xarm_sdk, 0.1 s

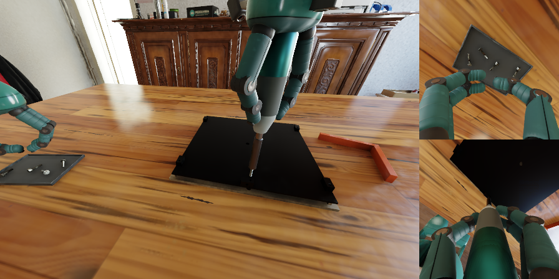R 385 -96 931, 1 -1 -100, 54 -84 2, 24, tips 0 -22 145, 12 19 146, -12 18 146. L 484 372 810, -1 -4 -100, -41 91 -3, 10, tips 0 14 129, 12 -13 131, -12 -13 131. Base. Camera 194 -6 1008, 84 -6 -54, -7 -100 0
right.set_servo_cartesian([385.3, -95.8, 930.7, 179.1, -0.2, 32.8])
right.set_gripper_position(160)
right.move_thumb(0.0, -22.2, 145.1)
right.move_index(11.5, 18.9, 146.0)
right.move_middle(-11.5, 18.4, 146.4)
left.set_servo_cartesian([483.7, 372.2, 809.7, -178.2, -1.2, -155.7])
left.set_gripper_position(68)
left.move_thumb(0.0, 14.2, 129.5)
left.move_index(11.5, -13.1, 130.7)
left.move_middle(-11.5, -12.9, 130.6)
base.move(0.0, 0.0, 0.0)

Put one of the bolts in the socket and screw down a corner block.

right.set_servo_cartesian([384.5, -96.2, 929.2, 179.2, 0.1, 32.8])
right.set_gripper_position(60)
right.move_thumb(0.0, 1.7, 135.0)
right.move_index(11.5, 0.0, 138.2)
right.move_middle(-11.5, 1.6, 140.3)
left.set_servo_cartesian([484.2, 379.6, 804.7, -179.9, -0.2, -149.7])
left.move_thumb(0.0, 14.1, 129.5)
left.move_index(11.5, -13.8, 130.8)
left.move_middle(-11.5, -13.7, 130.7)
base.move(-0.1, 0.0, 0.0)
